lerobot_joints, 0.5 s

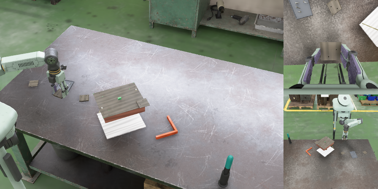R joints -59 111 77 111 66 94 -53, 657 -12 196, 0 0 -100, -5 -100 0, 58. Torso joints 609. Base. Camera -396 -983 1448, 66 29 -69, 39 -92 -1
{"j1.pos": -58.6, "j2.pos": 111.2, "j3.pos": 77.2, "j4.pos": 111.2, "j5.pos": 65.7, "j6.pos": 93.7, "j7.pos": -52.6, "grip.pos": 49, "t1.pos": 608.8, "forward.pos": 0.0, "left.pos": 0.0, "turn_left.pos": 0.0}

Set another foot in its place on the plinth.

{"j1.pos": -40.3, "j2.pos": 113.7, "j3.pos": 77.4, "j4.pos": 98.2, "j5.pos": 64.6, "j6.pos": 98.0, "j7.pos": -85.0, "grip.pos": 42, "t1.pos": 606.6, "forward.pos": 0.1, "left.pos": -0.1, "turn_left.pos": 0.0}
